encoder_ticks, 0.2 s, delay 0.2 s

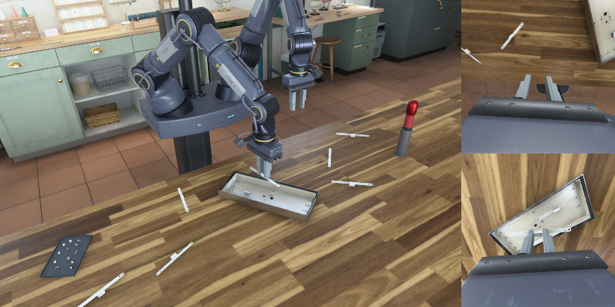R joints -29 64 -19 74 -2 51 -77, 551 -26 122, -1 1 -100, -99 -14 1, 17. L joints -2 18 -1 118 -27 47 19, 384 230 224, 0 0 -100, -3 -100 0, 30. Torso joints 564. Base. Camera 1277 -508 742, -76 38 -53, 48 87 -6
1720,2775,1835,2888,2023,2623,1170,17,2027,2252,2036,3392,1737,2588,2261,30,564,0,0,2048

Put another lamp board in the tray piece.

1749,2924,1913,2664,1960,2696,977,14,2104,2126,1975,3382,1776,2667,2242,30,564,0,0,2048
